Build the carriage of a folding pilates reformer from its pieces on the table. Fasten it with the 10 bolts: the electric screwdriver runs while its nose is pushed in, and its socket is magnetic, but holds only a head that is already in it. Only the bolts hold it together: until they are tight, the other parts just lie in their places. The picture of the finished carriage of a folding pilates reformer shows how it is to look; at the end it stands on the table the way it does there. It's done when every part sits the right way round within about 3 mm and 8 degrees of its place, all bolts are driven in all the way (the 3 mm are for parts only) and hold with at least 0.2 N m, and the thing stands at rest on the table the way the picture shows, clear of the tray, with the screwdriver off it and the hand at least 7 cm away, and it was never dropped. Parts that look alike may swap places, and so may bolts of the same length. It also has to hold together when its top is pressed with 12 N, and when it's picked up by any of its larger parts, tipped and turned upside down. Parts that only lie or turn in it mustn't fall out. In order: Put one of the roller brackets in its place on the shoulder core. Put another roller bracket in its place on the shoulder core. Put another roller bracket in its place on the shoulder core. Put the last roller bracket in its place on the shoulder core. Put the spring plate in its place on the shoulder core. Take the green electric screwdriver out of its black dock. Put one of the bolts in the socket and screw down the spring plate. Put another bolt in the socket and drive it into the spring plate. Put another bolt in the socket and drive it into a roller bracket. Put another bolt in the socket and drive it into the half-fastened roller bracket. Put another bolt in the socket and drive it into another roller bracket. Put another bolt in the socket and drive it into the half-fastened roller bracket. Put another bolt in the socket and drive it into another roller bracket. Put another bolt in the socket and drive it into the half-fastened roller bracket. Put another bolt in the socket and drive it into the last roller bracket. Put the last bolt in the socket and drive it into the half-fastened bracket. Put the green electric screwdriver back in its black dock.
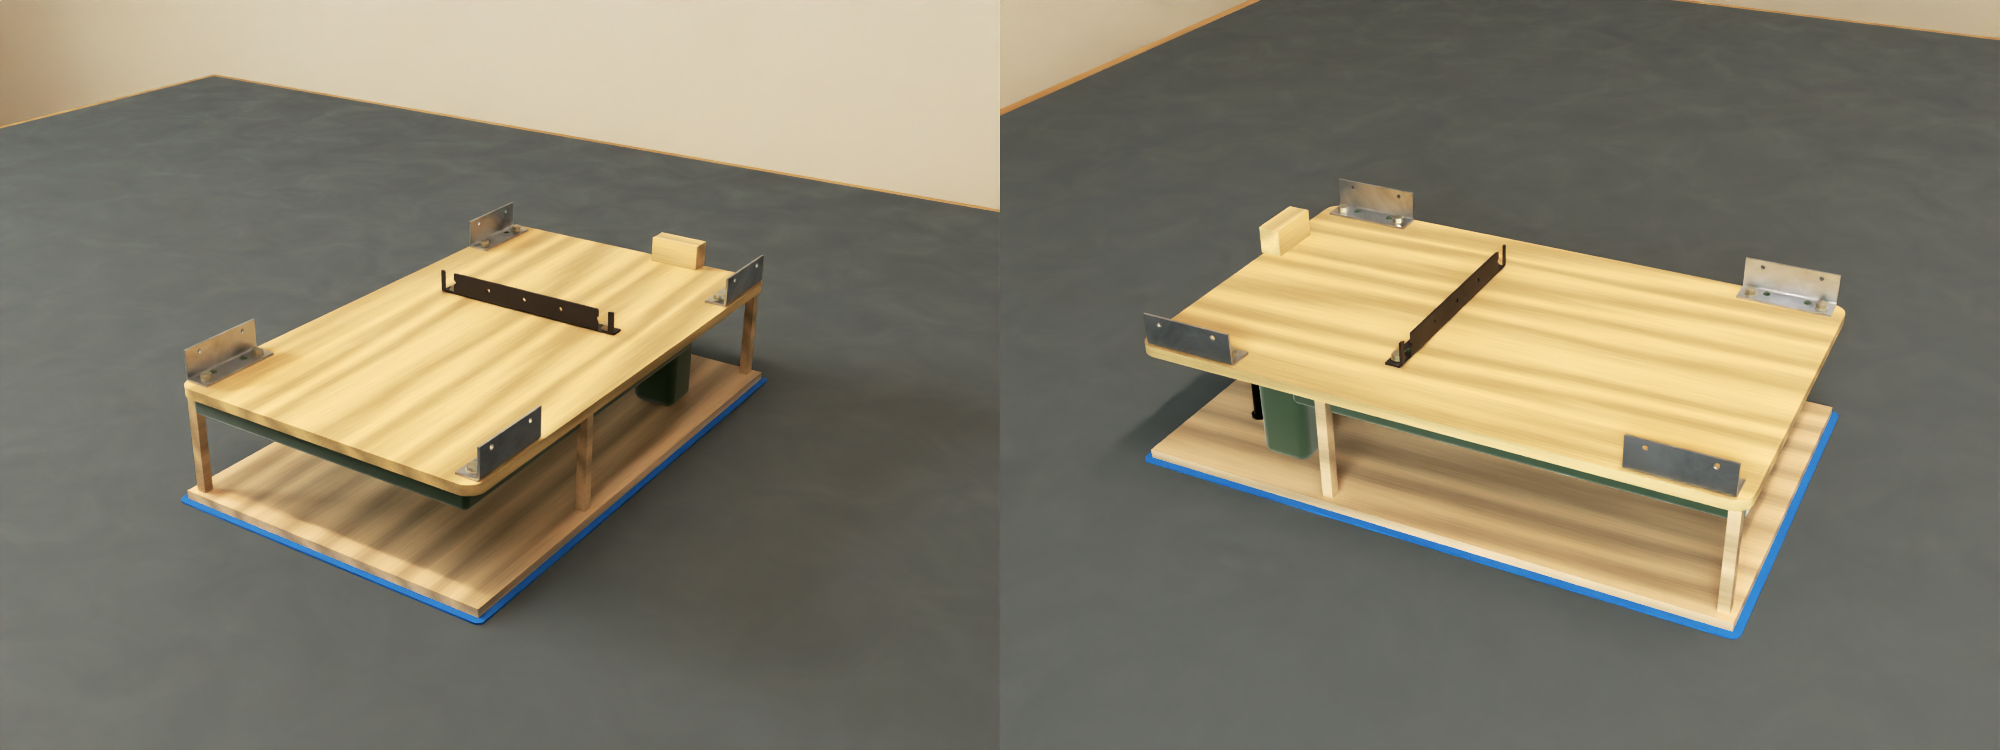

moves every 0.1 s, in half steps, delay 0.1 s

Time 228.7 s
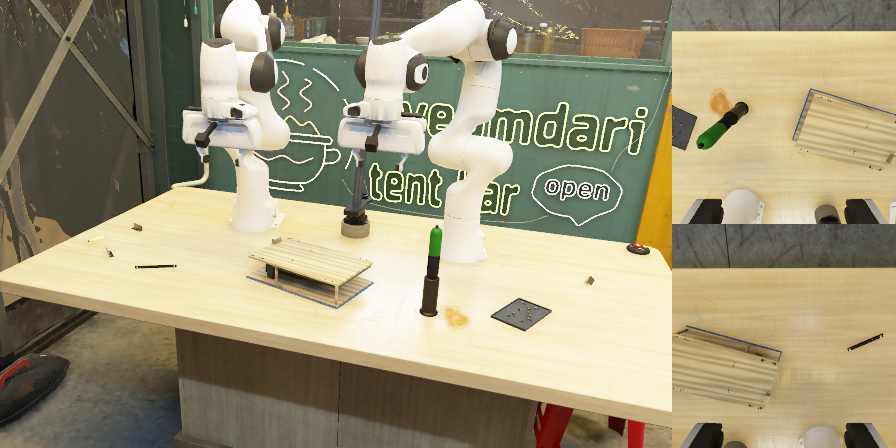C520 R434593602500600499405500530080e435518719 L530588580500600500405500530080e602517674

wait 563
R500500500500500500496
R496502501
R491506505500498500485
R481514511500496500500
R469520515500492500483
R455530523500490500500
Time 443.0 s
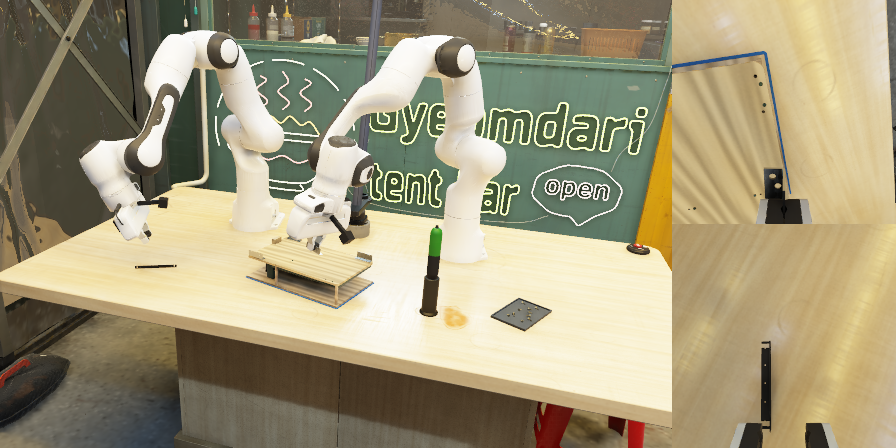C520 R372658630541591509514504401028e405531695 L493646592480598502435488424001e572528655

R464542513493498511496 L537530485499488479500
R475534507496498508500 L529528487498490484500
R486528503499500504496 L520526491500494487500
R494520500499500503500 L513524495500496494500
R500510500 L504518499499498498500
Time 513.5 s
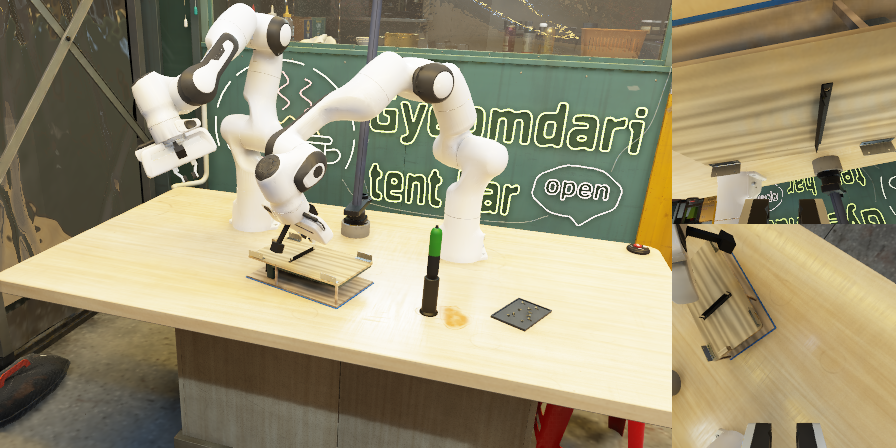C520 R406612631542590487414534462016e441517731 L488647614533580549426490566019e559541644

L565440455499530520506
R504500499500500500505 L565440455498530518500
R509500495 L565438457498530518500
R522498490499498503507 L566438459498530518500
R535498485499496503500 L567438461498532518500
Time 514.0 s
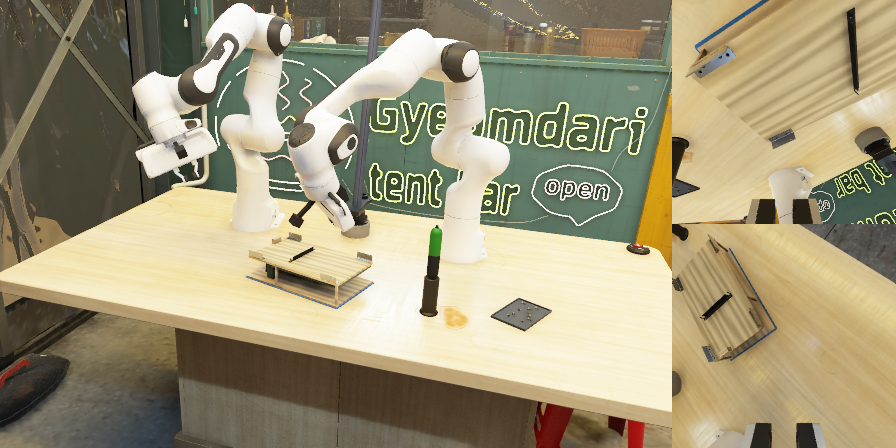C520 R407612631542590487414534462016e441517731 L505631603529587540450478584011e575528650

R552498479497494503509 L568438465497532516500
R567500474498494505500 L571436468497530514503
R584498468498492505510 L572434470496528512500
R593498464498490505500 L573434472496528512500
R597500463496490506508 L573434472498530511496
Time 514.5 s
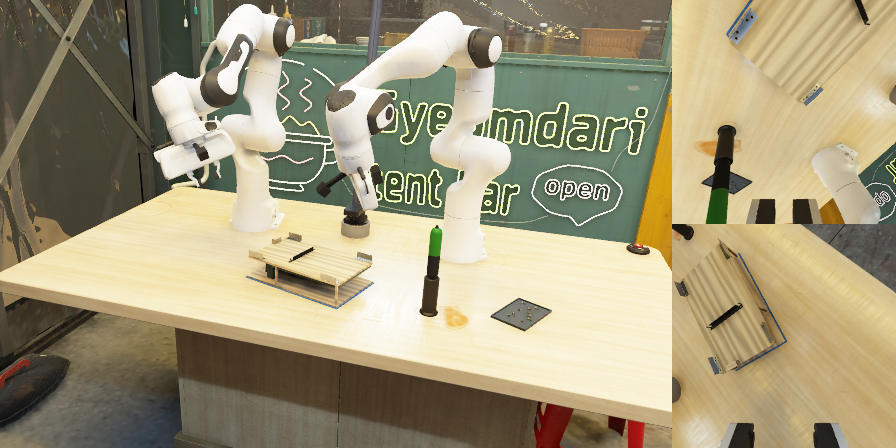C520 R422612624539591488415531457042e443517732 L526613593525593529483475595014e590520659

R598502465496490506500e513502489 L575432473497530510500
R597504467496490506505 L576432475495528510500
R600504470496488506500 L571434474496528512500
R602504472496488506500 L571448472497528510500
R604504471498490505500 L571468472496526508500
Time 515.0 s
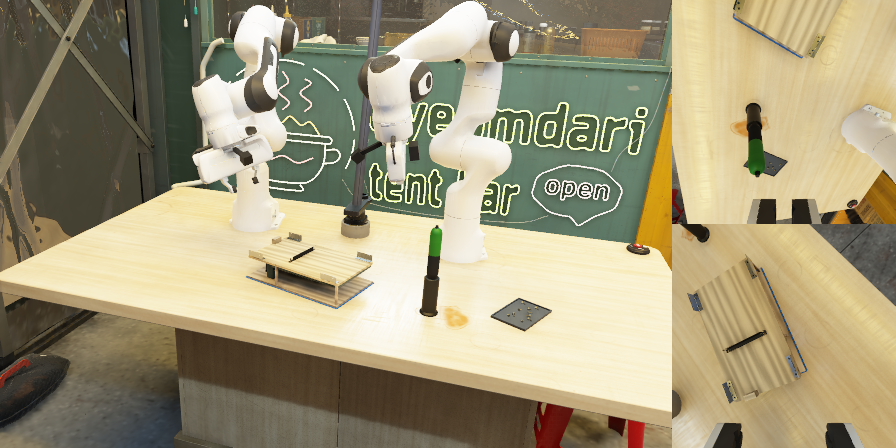C520 R446613616536593489418525449055e445517729 L543596587521596520510478597010e604517671

R604502469497490503500 L571490472496526508500e537500521
R600500470495490504500 L571512472496524508500
R600500470496488506504 L573534474496522506500
R599498468496488506500 L573552474496522506500
R599500468495490504500 L572566476496520506500
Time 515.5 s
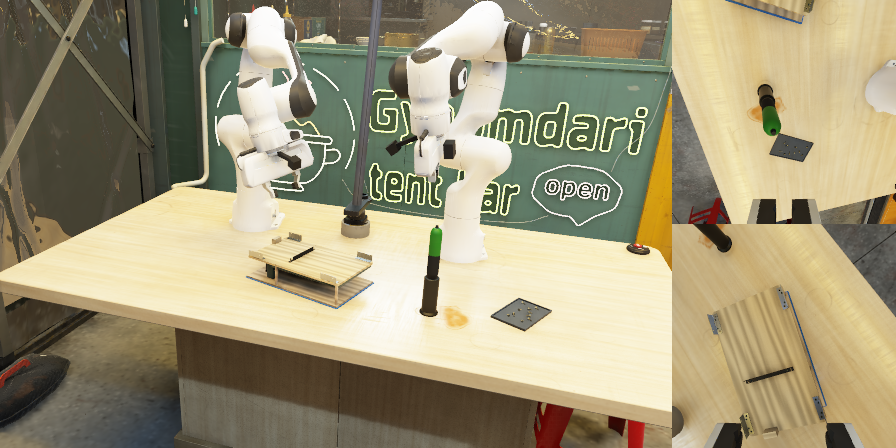C520 R475613608531594490423519439058e444518720 L564594579517598512537483591010e612517676

R597500467495490504497 L574574475493520505500
R595502470497490503500 L574574475493520505500
R595500470498490505500 L576572475495520504500
R597500469496488506500 L575572477495520504500
R597500467495488504500 L574572482495520504500
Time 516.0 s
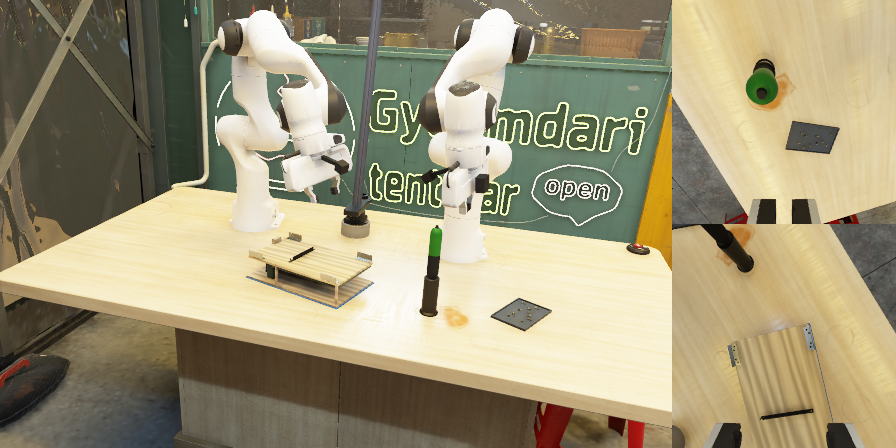C520 R501613600527596490428513432056e441521704 L584612573513599505556488582010e615517676

R597502467497490503500 L573572491493518505500
R599504467497490503500 L577574500495516504500
R599504468495490504500 L577572508494514502500
R595502470496490506500 L578570515496512501500
R597500469498490505500 L577568519496512501500
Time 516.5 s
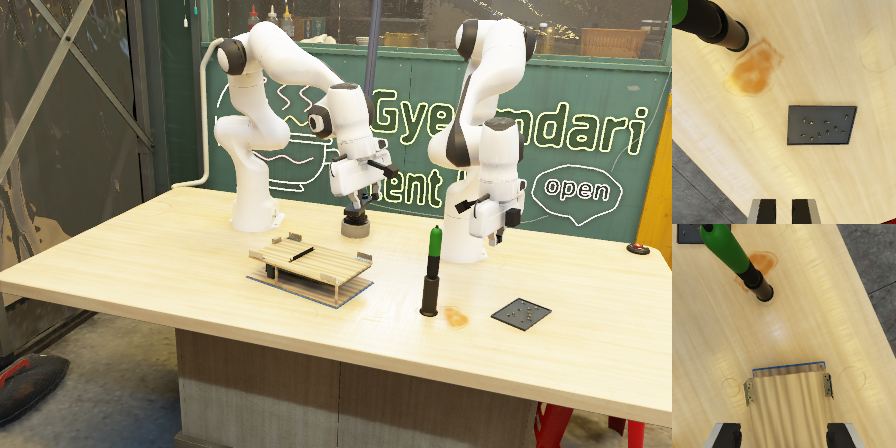C520 R525613593524597490434509426056e444531686 L602629571510600500568493573010e615517671

R596502465498490505500 L576570523496512501500
R595504462495490504500 L576568528496512501500
R595504463495490504500 L577566530496510501500
R588508468495490504500 L575564526496510501500
R574512475497492503500 L569564522496510499500
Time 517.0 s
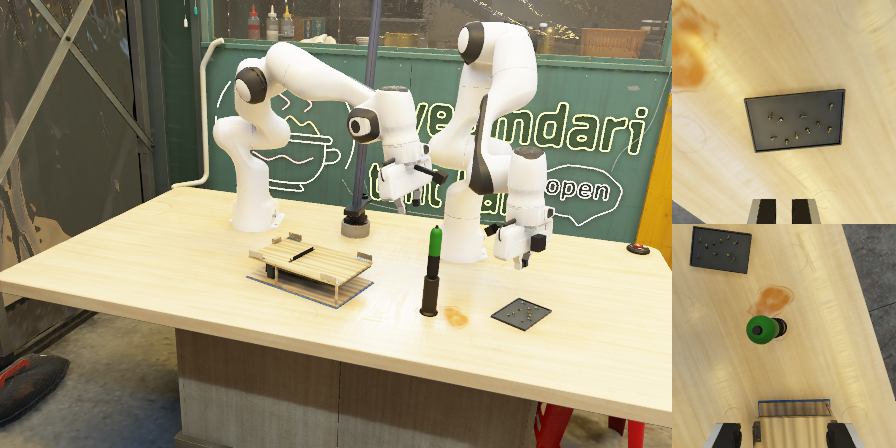C520 R553614583520597490441503419056e459548672 L624649578507600495577498563010e614518662

R555516482497494503500 L564562517497508499500
R540518488497496503500 L555560516497506499500
R526516490 L543554512499506498500
R511512494 L527548509499504498500
R503508497 L515536505
